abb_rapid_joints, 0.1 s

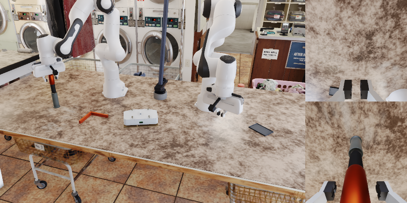R joints -21 -11 -23 151 -7 40 -99, 364 -650 210, 0 0 -100, 87 -50 0, 58. L joints 14 -4 -26 144 -2 40 -36, 509 458 202, 0 0 -100, -43 -90 0, 12. Camera 1658 477 808, -85 -28 -44, -31 95 0
T_ROB_R: MoveAbsJ [-21.3,-11.5,-23.0,150.9,-6.8,39.9,-98.6], vmax, fine, tool0;
T_ROB_R: g_MoveTo 57.7;
T_ROB_L: MoveAbsJ [13.9,-3.6,-26.3,143.9,-2.4,39.6,-35.7], vmax, fine, tool0;
T_ROB_L: g_MoveTo 11.8;

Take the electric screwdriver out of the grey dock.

T_ROB_R: MoveAbsJ [-21.3,-11.4,-22.9,150.9,-6.9,39.7,-98.5], vmax, fine, tool0;
